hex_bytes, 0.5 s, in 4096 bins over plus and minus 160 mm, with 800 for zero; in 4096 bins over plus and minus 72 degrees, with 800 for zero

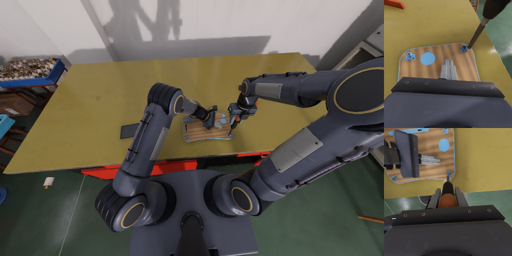R 224 547 364, -1 100 -1, 100 1 9, 34. L 177 692 424, 76 64 -13, -17 0 -99, 0. Base. Camera 718, 0 86 51, 100 0 0

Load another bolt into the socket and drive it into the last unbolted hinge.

80F8037AE800800800C7F84F84858B87276F799EB0800800800
